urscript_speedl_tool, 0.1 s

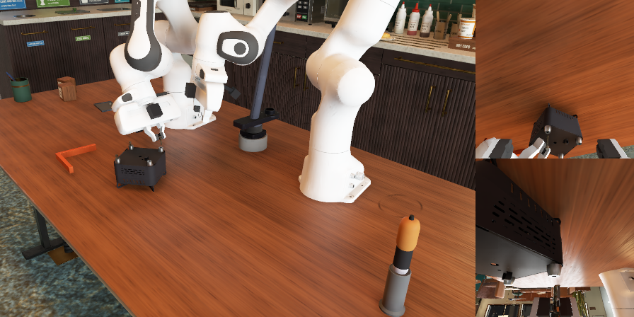R -229 481 1161, 43 79 -45, 74 -1 68, 8. L -101 413 1179, -16 99 -6, 35 0 -94, 80. Camera 1368, 1 43 90, 100 -1 0

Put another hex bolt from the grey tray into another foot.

speedl(in_tool([0.018, -0.006, 0.012, 0.15, -0.01, -0.01]), a=5) # right
rq_move(235) # right
speedl(in_tool([0.000, 0.000, 0.000, 0.00, 0.00, 0.00]), a=5) # left
rq_move(1) # left
